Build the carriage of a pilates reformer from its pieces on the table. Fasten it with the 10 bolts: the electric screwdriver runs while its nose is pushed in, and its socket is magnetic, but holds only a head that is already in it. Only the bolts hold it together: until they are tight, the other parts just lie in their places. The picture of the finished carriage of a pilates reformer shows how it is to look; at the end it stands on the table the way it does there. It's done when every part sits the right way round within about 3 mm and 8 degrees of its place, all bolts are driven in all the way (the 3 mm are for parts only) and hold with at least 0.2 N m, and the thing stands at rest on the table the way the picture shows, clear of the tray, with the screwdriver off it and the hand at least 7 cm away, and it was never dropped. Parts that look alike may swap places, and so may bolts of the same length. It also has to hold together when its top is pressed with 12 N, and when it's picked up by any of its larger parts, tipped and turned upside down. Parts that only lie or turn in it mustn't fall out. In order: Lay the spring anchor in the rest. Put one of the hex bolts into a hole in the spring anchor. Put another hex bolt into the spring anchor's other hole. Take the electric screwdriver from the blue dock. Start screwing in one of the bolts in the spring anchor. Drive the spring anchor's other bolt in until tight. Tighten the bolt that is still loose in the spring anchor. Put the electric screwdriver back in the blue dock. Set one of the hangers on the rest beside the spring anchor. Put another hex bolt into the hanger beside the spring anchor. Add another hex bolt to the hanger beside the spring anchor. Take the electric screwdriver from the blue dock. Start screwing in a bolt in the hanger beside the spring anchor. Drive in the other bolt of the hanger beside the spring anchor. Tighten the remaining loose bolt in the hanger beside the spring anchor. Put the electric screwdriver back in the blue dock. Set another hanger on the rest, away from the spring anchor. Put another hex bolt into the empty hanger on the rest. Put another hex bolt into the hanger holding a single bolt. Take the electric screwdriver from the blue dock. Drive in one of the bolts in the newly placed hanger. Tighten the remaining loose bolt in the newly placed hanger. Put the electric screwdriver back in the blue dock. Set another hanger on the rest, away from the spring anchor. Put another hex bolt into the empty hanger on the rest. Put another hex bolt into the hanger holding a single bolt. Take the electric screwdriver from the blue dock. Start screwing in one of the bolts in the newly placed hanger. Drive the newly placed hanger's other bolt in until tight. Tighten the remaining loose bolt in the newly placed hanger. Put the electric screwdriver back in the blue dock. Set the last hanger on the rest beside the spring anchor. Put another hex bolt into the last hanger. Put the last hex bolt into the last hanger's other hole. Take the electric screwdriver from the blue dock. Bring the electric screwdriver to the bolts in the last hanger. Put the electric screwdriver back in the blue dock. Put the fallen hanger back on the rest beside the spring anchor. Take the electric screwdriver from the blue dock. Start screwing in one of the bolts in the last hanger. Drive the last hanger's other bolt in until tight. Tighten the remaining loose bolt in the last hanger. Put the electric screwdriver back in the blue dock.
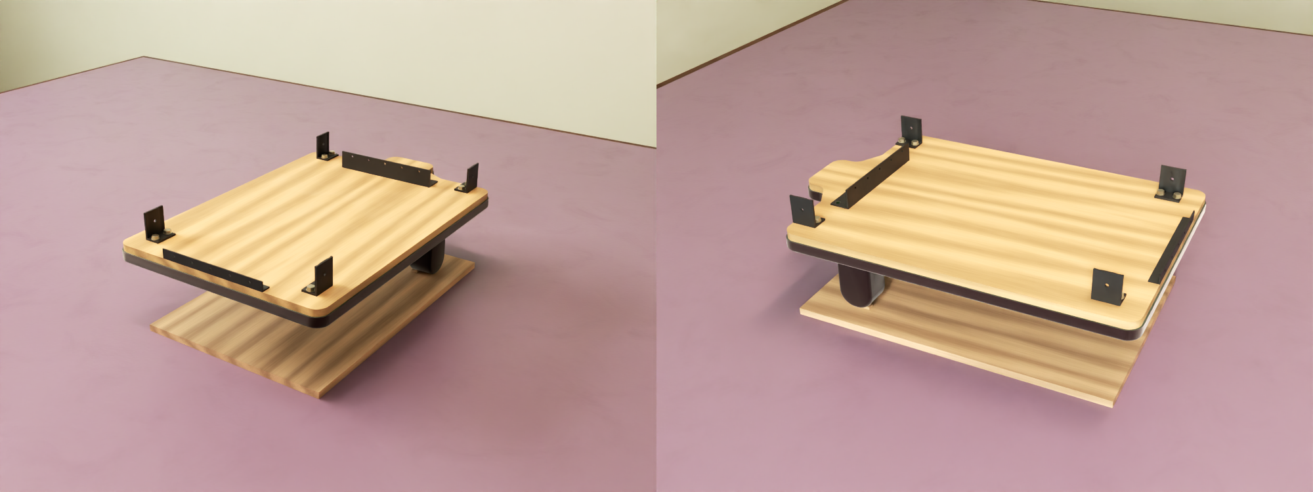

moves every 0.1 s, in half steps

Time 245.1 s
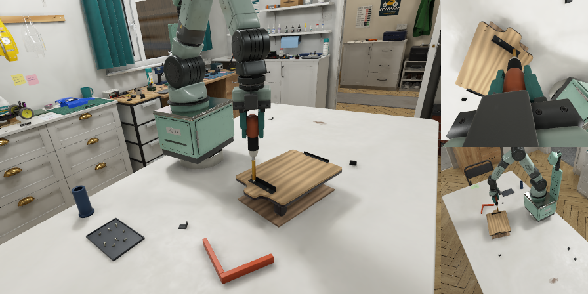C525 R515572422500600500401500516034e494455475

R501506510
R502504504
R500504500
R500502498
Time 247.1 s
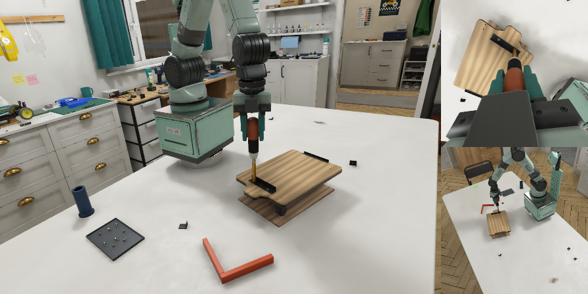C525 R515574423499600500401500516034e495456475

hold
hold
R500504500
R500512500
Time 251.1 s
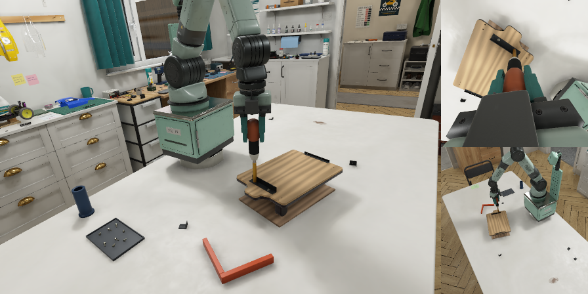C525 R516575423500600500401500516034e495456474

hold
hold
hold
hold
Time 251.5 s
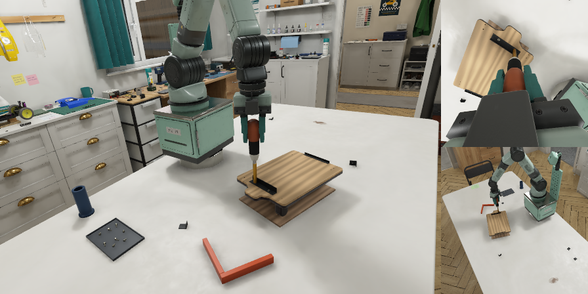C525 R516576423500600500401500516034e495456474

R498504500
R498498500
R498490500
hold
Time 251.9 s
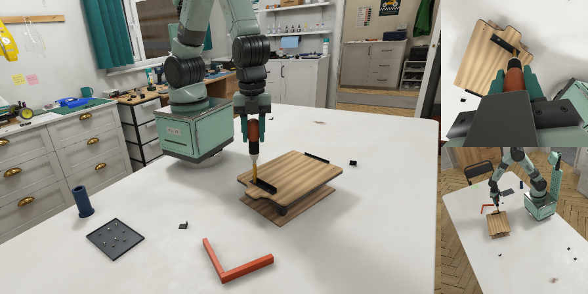C525 R516575424500600500401500516034e495456474

hold
R500496500
hold
hold
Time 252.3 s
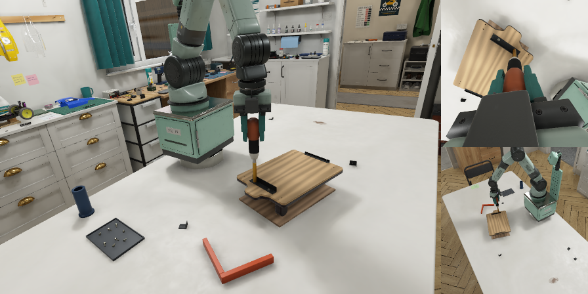C525 R516575424500600500401500516034e495456475

hold
hold
hold
hold
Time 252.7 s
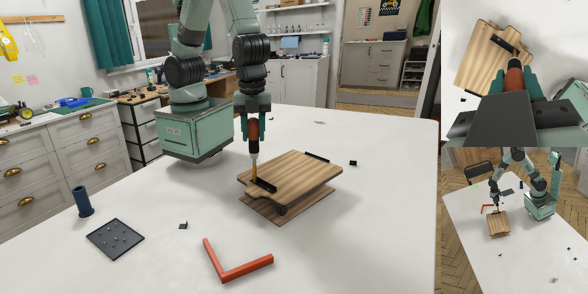C525 R516575424500600500401500516034e495456475

hold
hold
hold
hold
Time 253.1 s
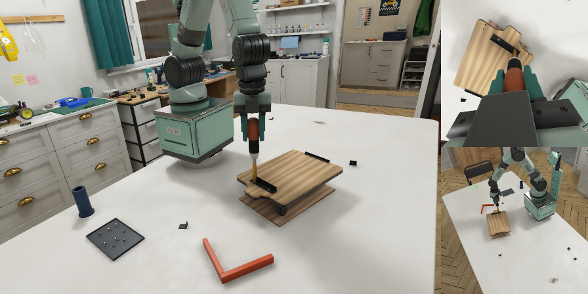C525 R516575424500600500401500516034e495456475

hold
hold
hold
hold
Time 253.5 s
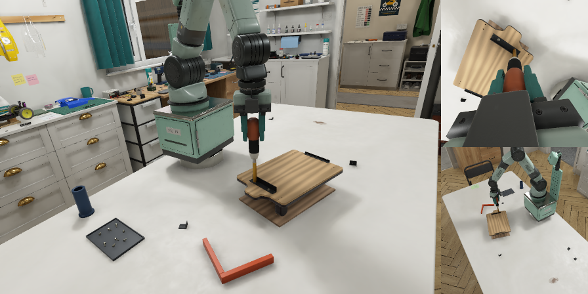C525 R516575424500600500401500516034e495456475

hold
hold
hold
hold
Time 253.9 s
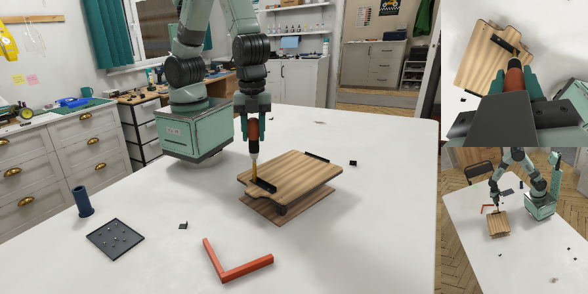C525 R516575424500600500401500516034e495456475

R500506500
R502512500
R502514502
R500510502
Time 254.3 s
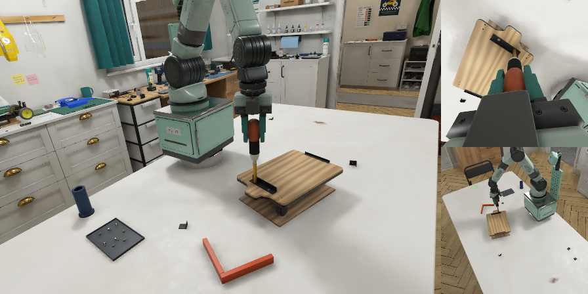C525 R516576424499600500401500516034e496456474

hold
hold
hold
hold
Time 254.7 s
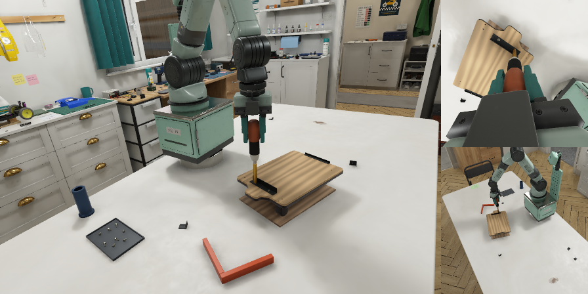C525 R516576424500600500401500516034e496456474

hold
hold
R500498500
R498492500
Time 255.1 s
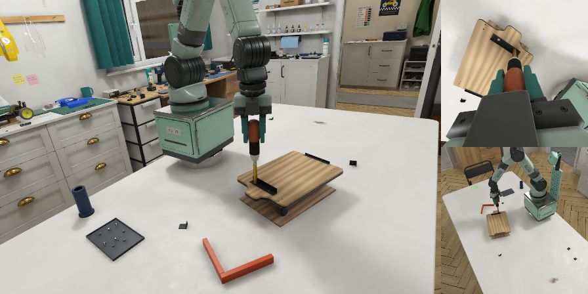C525 R516576424500600500401500516034e496456474

R498492500
hold
hold
hold
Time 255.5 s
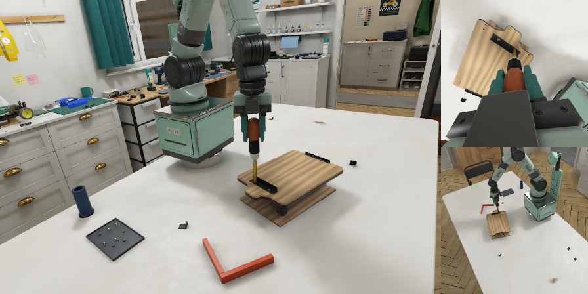C525 R516575424500600500401500516034e495456474

hold
hold
hold
hold
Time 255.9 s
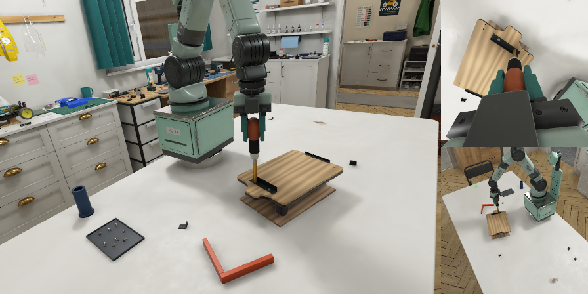C525 R516575424500600500401500516034e495456474

hold
hold
hold
hold
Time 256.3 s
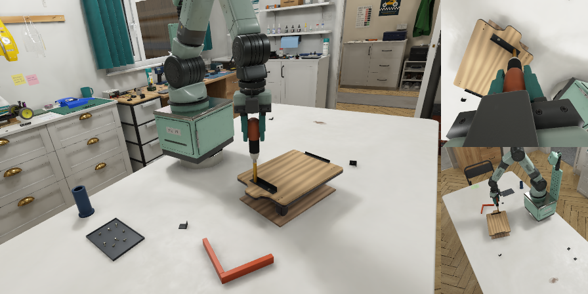C525 R516575424500600500401500516034e495456474

hold
hold
hold
hold
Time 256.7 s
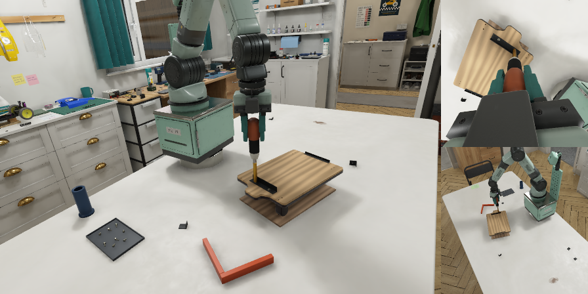C525 R516575424500600500401500516034e495456474

hold
hold
hold
hold
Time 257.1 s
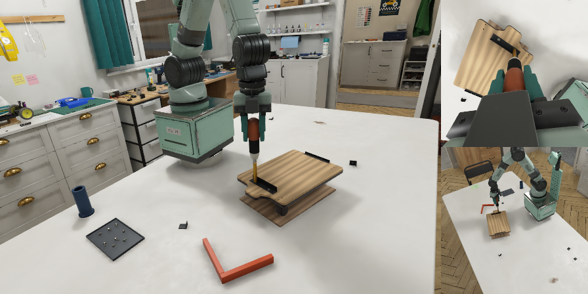C525 R516575424500600500401500516034e495456474

R500506500
R502512500
R502512500
hold
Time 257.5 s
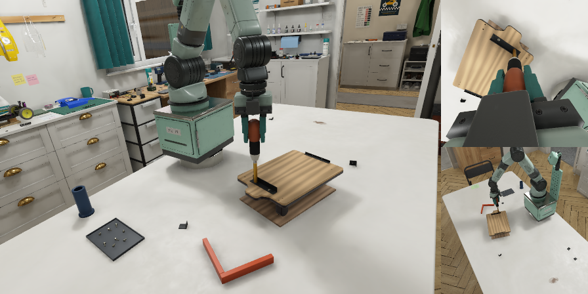C525 R516576424500600500401500516034e496456474

hold
R498506502
hold
R500506500
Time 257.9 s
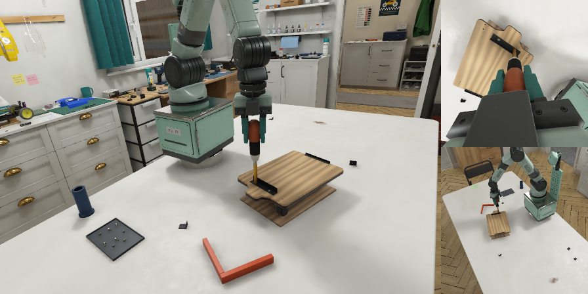C525 R516576424500600500401500516034e496456474

R500506500
hold
R498498500
R498490500
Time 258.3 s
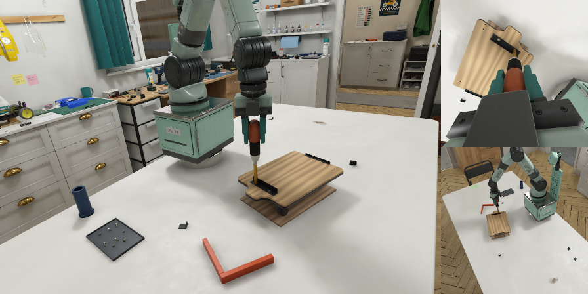C525 R516576424500600500401500516034e496456474

R500490500
hold
hold
hold
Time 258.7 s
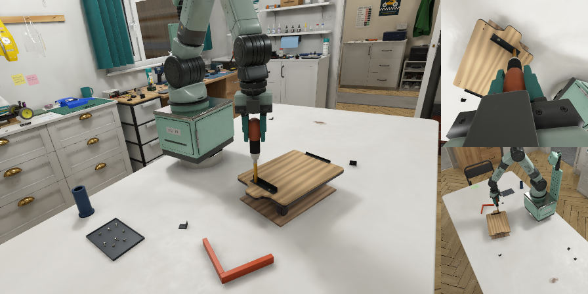C525 R516575424500600500401500516034e496456474

R498498500
hold
hold
hold
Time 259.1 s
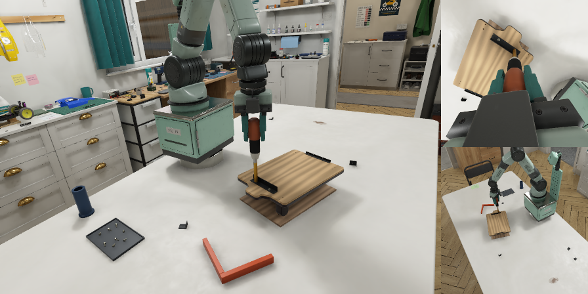C525 R516575424500600500401500516034e495456474

hold
hold
hold
hold
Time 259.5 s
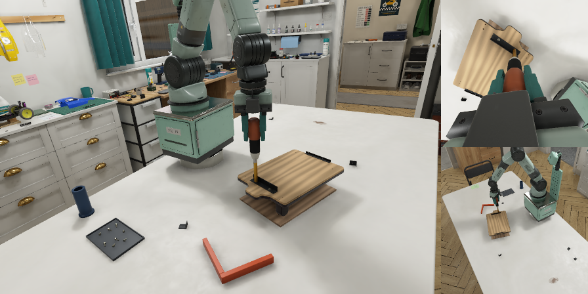C525 R516575424500600500401500516034e495456475

hold
hold
hold
hold
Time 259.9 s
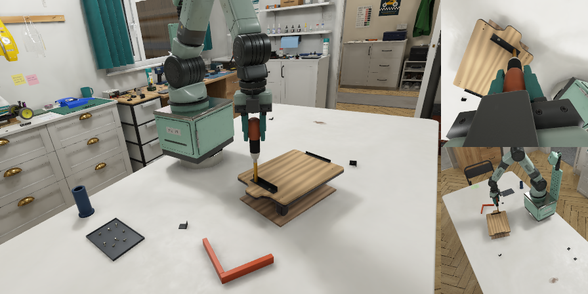C525 R516575424500600500401500516034e495456475

hold
hold
hold
hold
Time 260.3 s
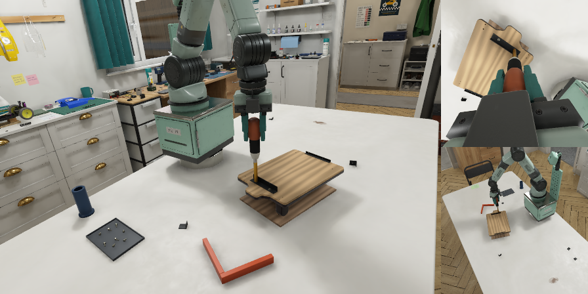C525 R516575424500600500401500516034e495456475

hold
R500504500
R500506500
R502508500
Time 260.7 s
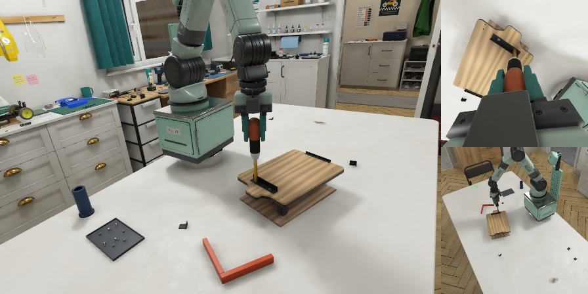C525 R516575424500600500401500516034e495456474

R500510500
hold
hold
R500502502
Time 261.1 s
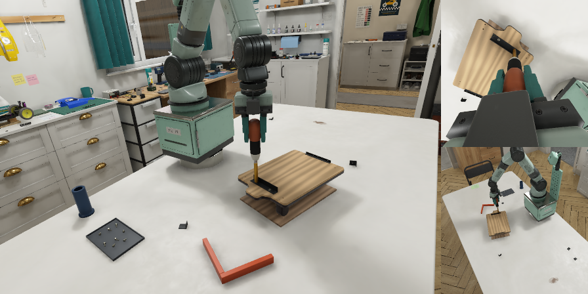C525 R517576424500600500401500516034e496456474

R500498502
hold
R498500500
hold
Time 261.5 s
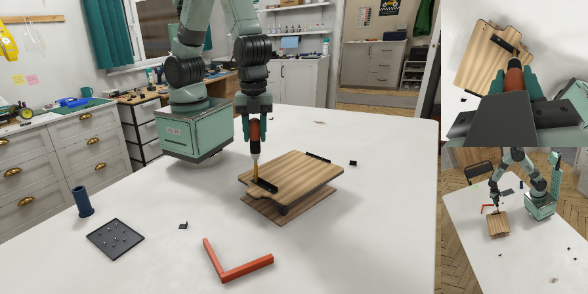C525 R517575424500600500401500516034e496456474

hold
R500500500
hold
hold
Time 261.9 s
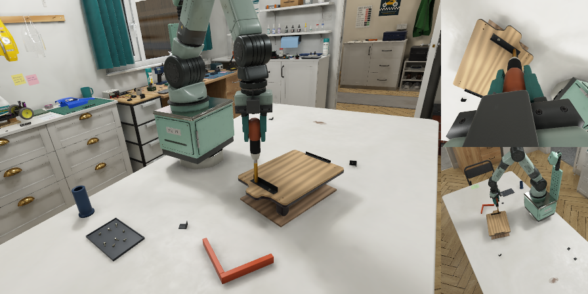C525 R517575424500600500401500516034e496456474

hold
hold
hold
R500508500
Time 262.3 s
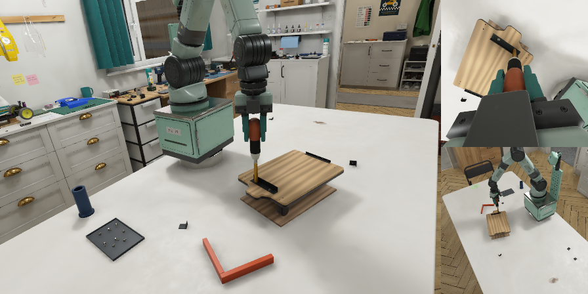C525 R517575424500600500401500516034e496456474

R500514500
hold
R498504500
R498496500
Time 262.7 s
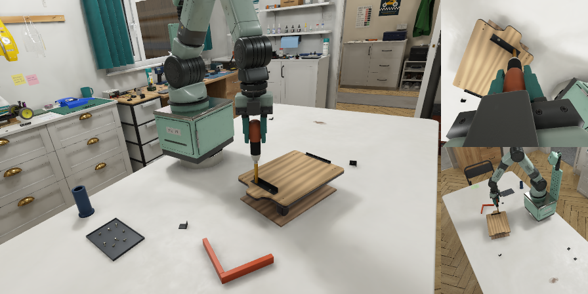C525 R517576424500600500401500516034e496456474

R498492500
hold
R498496500
hold
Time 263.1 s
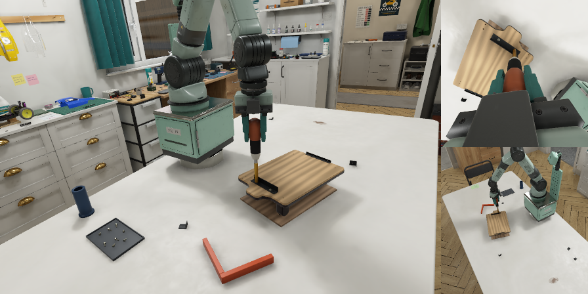C525 R517575424500600500401500516034e496456474

hold
hold
hold
hold
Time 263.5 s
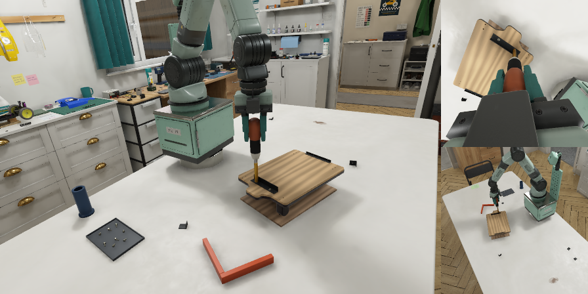C525 R517575424500600500401500516034e495456474

hold
hold
hold
hold
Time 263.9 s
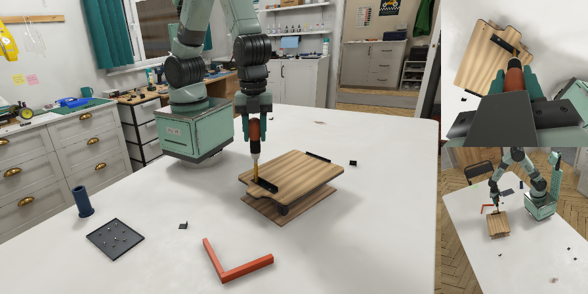C525 R517575424500600500401500516034e495456474

hold
hold
hold
hold
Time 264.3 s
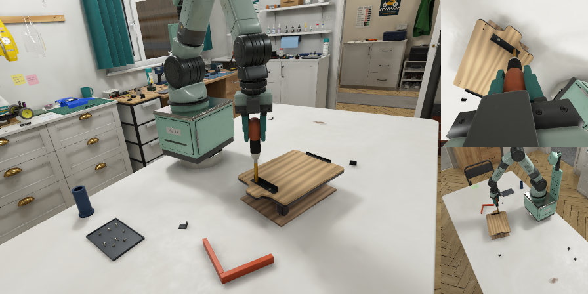C525 R517575424500600500401500516034e495456474

hold
hold
hold
R500504500
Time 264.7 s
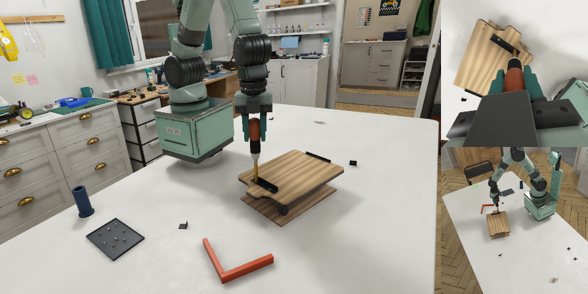C525 R517575424500600500401500516034e495456474

R502512500
R502514502
hold
hold
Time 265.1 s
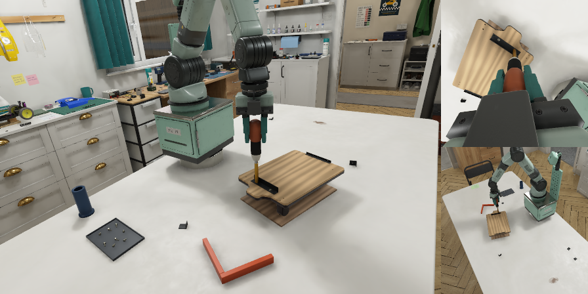C525 R517576424500600500401500516034e496456474

hold
R498500500
R498492500
R500492500
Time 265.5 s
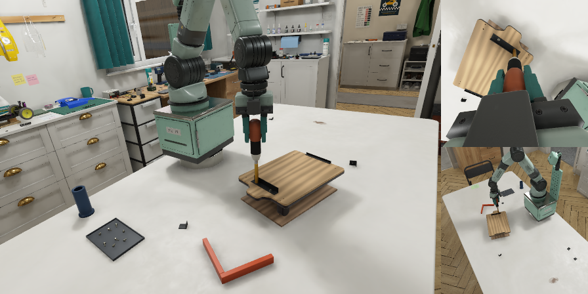C525 R517576424500600500401500516034e496456474

R500494500
hold
hold
hold
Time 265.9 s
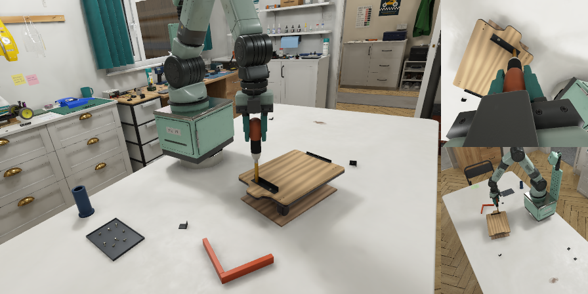C525 R517575424500600500401500516034e496456474

hold
hold
hold
hold
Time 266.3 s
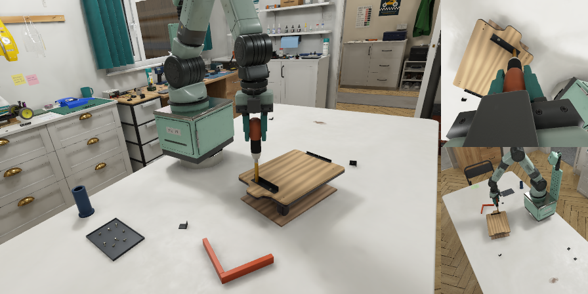C525 R517575424500600500401500516034e496456475

hold
hold
hold
hold
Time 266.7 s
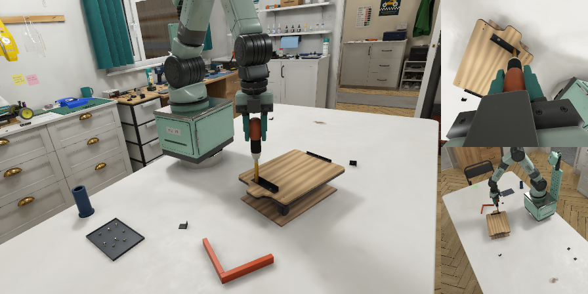C525 R517575424500600500401500516034e496456475

hold
hold
hold
hold
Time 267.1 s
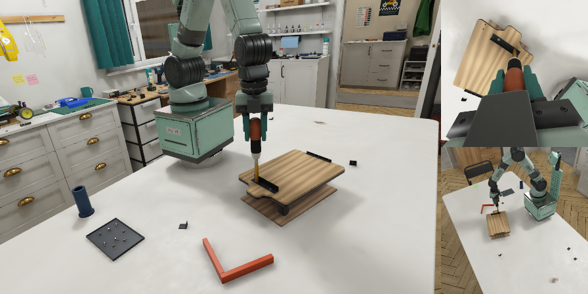C525 R517575424500600500401500516034e496456475

hold
hold
hold
R500504500
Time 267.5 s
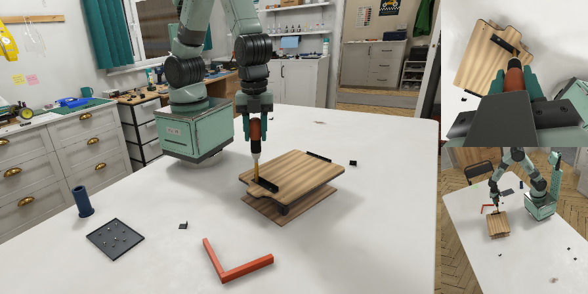C525 R517575424500600500401500516034e496456475

R500512500
R500514500
R500510500
hold
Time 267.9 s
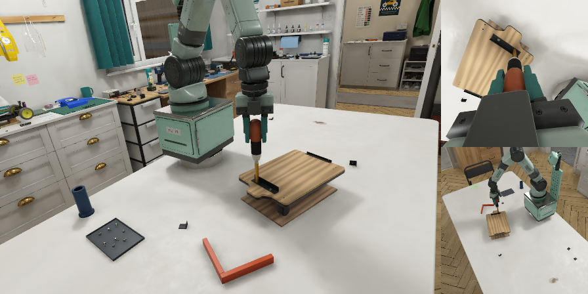C525 R517576424500600500401500516034e496456474

hold
hold
R498506500
hold
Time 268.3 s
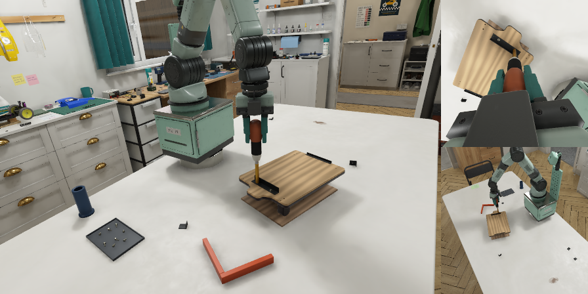C525 R517576424500600500401500516034e496457474

hold
R500500500
R500492500
R500490500
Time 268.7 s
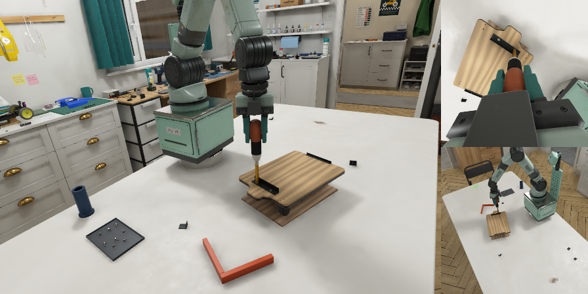C525 R517576424500600500401500516034e496456474

R498492500
hold
hold
hold
